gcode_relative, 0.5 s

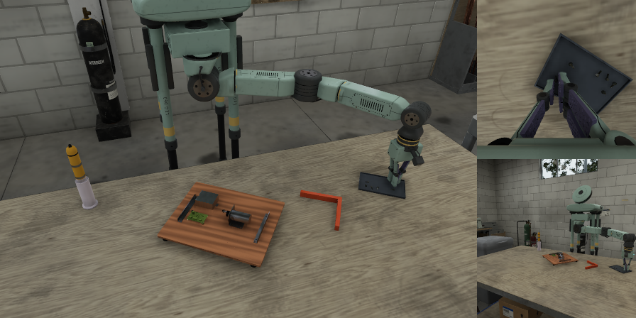R 643 558 21, 0 0 -100, -12 -99 0, 6. Base. Camera 1392 -207 779, -78 22 -58, 28 96 -1

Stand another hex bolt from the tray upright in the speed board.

G91 G1 X0.7 Y-2.1 Z10.5 A0.0 B0.0 C0.5 S3.9
